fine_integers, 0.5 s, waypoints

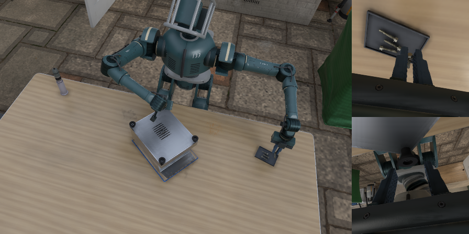R 325 -53 188, -64 -1 -77, -1 -100 1, 46. L 379 591 55, 18 -4 -98, 14 99 -1, 10. Base. Camera 1210 154 1332, -58 -9 -81, -23 97 6
32487,-5256,18821,29448,-153,-10605,4568,37861,59144,5527,2007,29514,-366,1039,0,0,0

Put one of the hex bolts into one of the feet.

33534,-11700,21171,30884,-397,-7420,4568,41426,51742,13891,-2112,29351,-3678,33,4,-2,0
